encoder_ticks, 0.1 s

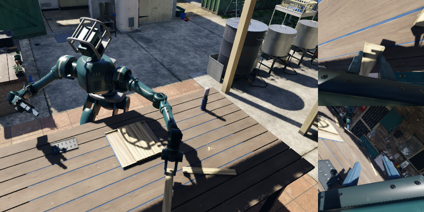R joints 39 46 -23 104 120 -48 -109, 515 -131 245, 34 94 0, 47 -17 87, 54. L joints 83 70 -80 43 96 -62 160, 533 687 75, 49 9 -87, -17 99 0, 39. Torso joints 254. Base. Camera 1293 784 1104, -77 -19 -61, -28 96 6
2493,2570,1785,3235,3413,1505,806,54,2988,2843,1136,2534,3142,1345,3864,39,254,0,0,2048

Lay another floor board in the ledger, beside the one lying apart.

2493,2570,1784,3236,3411,1506,807,54,2986,2844,1136,2533,3144,1346,3862,29,254,0,2,2055
